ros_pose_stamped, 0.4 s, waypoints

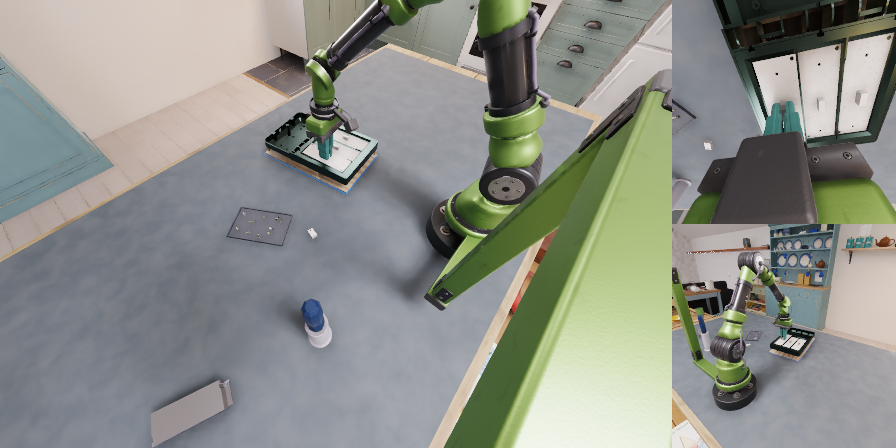R 411 62 71, 1 0 -100, 15 -99 0, 7. Camera 27 448 533, 36 -41 -84, -75 -67 0
pose: {position: {x: 0.4106, y: 0.0624, z: 0.0713}, orientation: {x: 0.997, y: 0.075, z: 0.007, w: 0.001}}
gripper: {position: 0.0069}

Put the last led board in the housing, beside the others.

pose: {position: {x: 0.4099, y: 0.0646, z: 0.0681}, orientation: {x: 0.997, y: 0.075, z: 0.007, w: 0.001}}
gripper: {position: 0.0001}
